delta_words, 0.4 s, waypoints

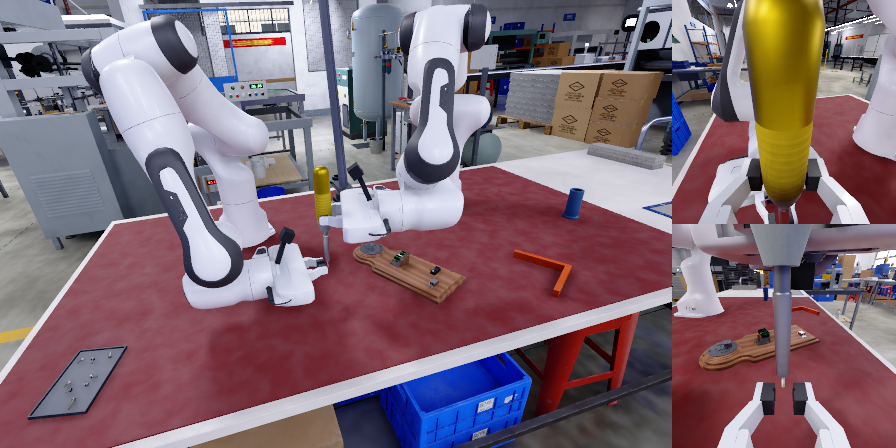R -60 423 648, 96 1 27, 27 0 -96, 15. L -39 299 654, -100 0 -2, -2 0 100, 34. Camera 519, -2 44 90, 100 6 0

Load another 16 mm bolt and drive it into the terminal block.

R right 95 up 57 away 24 tipnear 4 tipleft 14 close 6 L right 140 down 12 away 37 tipaway 0 close 34
